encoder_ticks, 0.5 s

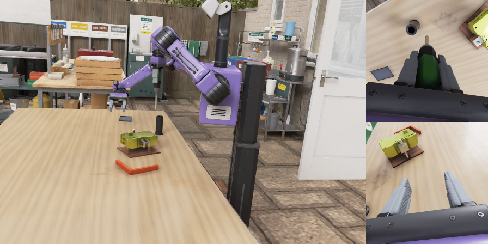R joints 107 27 25 62 59 -95 84, 578 -154 888, -18 91 -37, 98 19 0, 60. L joints 132 -2 81 85 -15 -103 95, 363 -119 1065, 0 1 -100, 32 95 1, 33. Torso joints 679. Base. Camera 132 1656 1320, 4 -97 -25, -100 -6 7
3265,2353,2334,2748,2716,969,3004,60,3545,2027,2964,3012,1878,871,3130,33,679,0,0,2048

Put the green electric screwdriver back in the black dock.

3267,2353,2333,2751,2715,971,3004,60,3490,1919,2949,2977,1795,964,3137,26,678,0,0,2048
